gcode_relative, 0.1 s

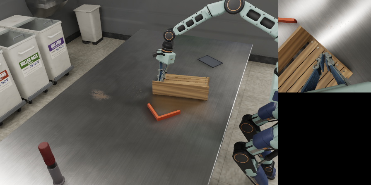R 687 115 43, 11 23 -97, 93 -36 2, 6. Base. Camera 192 1237 859, 41 -70 -59, -88 -46 -6

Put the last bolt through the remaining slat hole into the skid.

G91 G1 X0.0 Y0.1 Z-0.3 A0.1 B1.0 C0.0 S0.3
